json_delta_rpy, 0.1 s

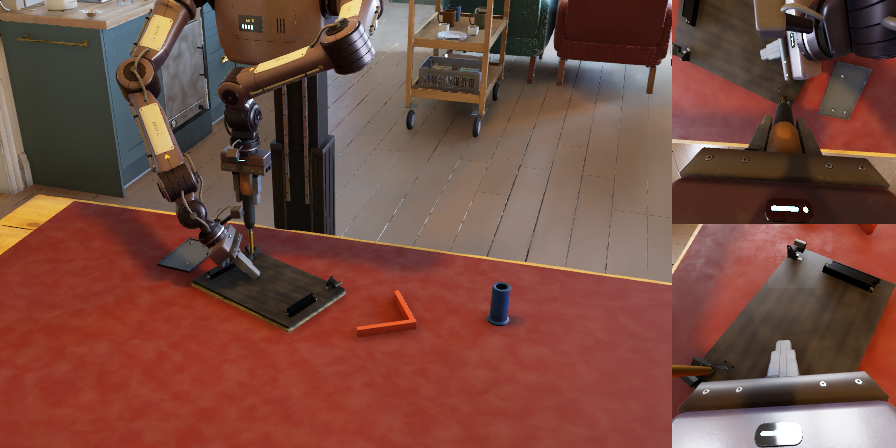R 428 64 31, -17 63 -76, 96 26 0, 0. L 331 17 178, 1 0 -100, 0 -100 0, 34. Base. Camera 1922 746 1007, -85 -27 -46, -30 95 -1

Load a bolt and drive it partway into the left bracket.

{"left": {"grip": 0.00}}
